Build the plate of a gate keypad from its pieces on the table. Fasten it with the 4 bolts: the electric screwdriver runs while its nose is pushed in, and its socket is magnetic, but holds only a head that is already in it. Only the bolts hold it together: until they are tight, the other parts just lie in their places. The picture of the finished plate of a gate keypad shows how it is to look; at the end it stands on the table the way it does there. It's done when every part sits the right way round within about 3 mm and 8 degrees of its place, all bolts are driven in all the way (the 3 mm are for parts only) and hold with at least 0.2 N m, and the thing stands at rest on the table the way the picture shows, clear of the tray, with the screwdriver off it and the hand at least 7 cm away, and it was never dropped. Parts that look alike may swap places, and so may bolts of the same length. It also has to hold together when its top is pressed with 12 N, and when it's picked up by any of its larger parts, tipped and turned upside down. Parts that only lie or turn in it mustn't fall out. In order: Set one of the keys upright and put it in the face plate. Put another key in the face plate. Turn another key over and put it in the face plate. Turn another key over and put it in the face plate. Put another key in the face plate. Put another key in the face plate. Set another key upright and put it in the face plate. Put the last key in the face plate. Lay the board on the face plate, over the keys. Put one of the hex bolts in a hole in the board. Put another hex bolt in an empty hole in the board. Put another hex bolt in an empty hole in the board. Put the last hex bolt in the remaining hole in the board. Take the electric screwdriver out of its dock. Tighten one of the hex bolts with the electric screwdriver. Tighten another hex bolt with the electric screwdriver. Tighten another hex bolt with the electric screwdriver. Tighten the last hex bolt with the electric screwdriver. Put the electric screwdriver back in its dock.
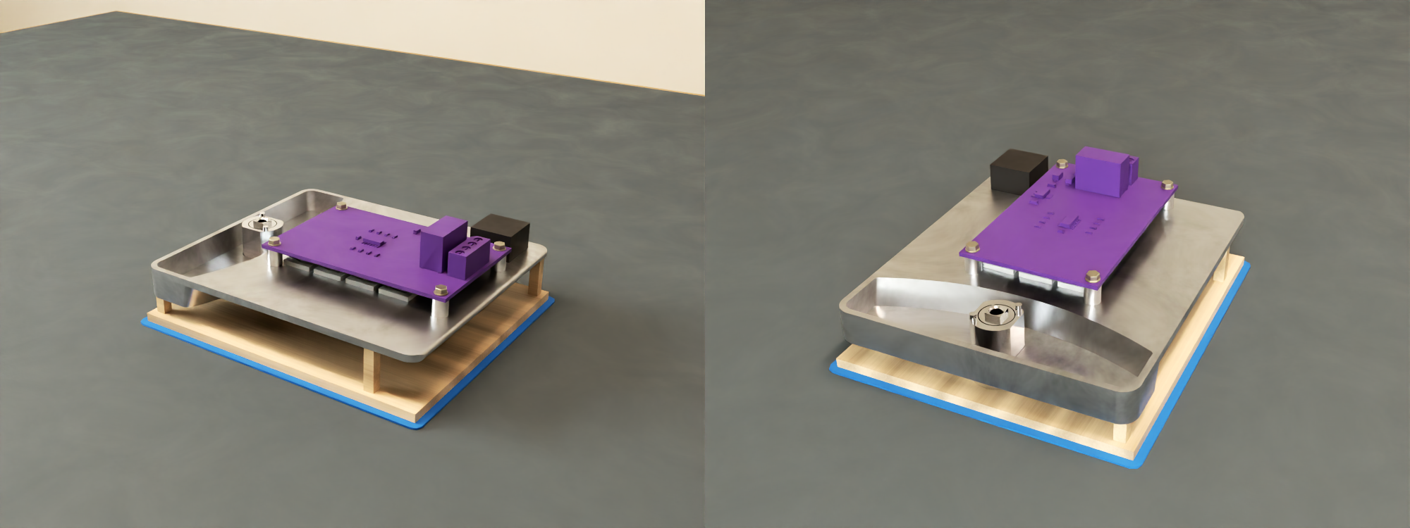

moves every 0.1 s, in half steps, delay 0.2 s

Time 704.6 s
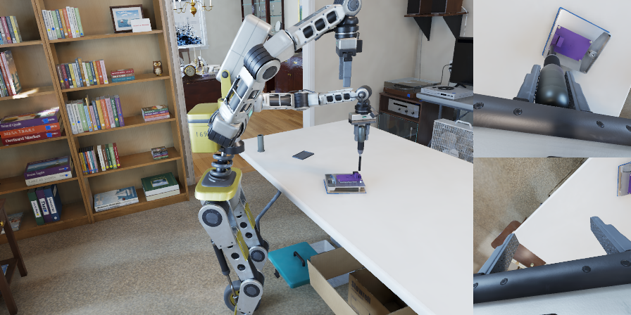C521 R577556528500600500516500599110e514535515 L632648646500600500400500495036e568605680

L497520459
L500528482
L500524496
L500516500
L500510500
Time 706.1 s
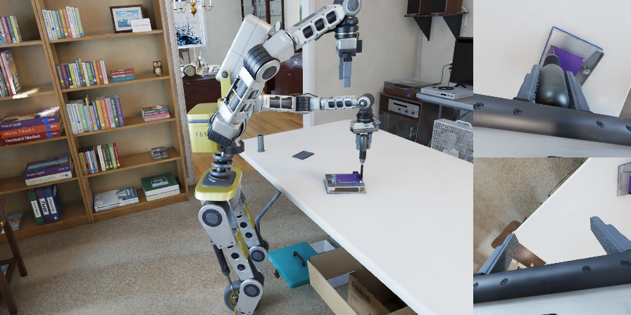C521 R576556528500600500516500599110e514535515 L631654635500600500400500495036e570608673

hold
hold
hold
hold
hold
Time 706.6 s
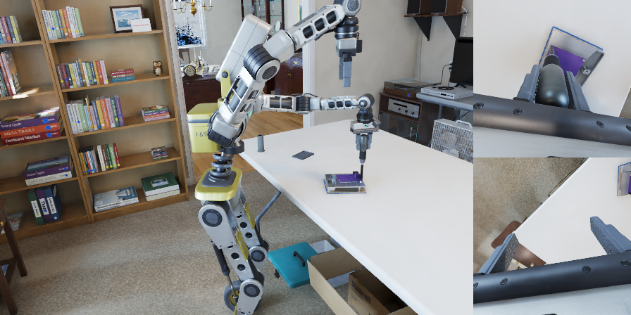C521 R576556528500600500516500599110e514535515 L631655635500600500400500495036e570608673

hold
L502510499
hold
hold
hold
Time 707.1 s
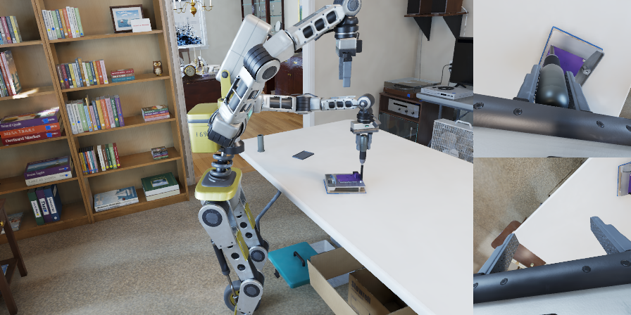C521 R576556528500600500516500599110e514535515 L631655635500600500400500495036e570608673

L500510500
hold
hold
hold
hold
